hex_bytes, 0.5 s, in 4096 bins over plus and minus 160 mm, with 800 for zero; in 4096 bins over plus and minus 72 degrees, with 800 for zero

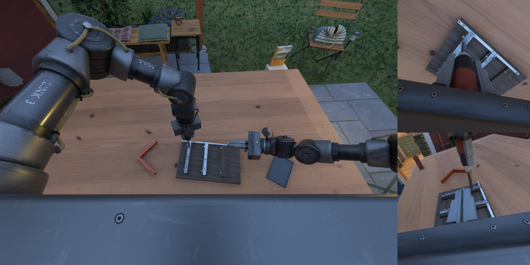R 136 595 286, -96 21 16, 17 0 99, 2. L -51 610 333, -1 100 1, 94 0 35, 31. Base. Head 0 60. Camera 755, 0 87 50, 100 0 0

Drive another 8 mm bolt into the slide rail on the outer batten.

800800800800800800FFF800800800800800800E7C800800800800800
